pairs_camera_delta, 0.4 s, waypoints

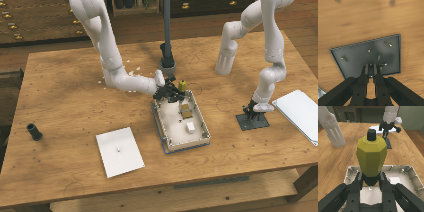R 96 -57 1257, 83 18 53, 22 77 -60, 33. L 478 50 1356, 0 59 81, -100 -2 2, 9. Camera 1131, 0 -61 -79

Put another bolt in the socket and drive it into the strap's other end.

R: position x=+0 y=+1 z=+1 rotation rx=+0.0 ry=+0.0 rz=+0.0 grip=-9 | L: position x=+0 y=+1 z=+1 rotation rx=+0.3 ry=+0.0 rz=+0.0 grip=-5
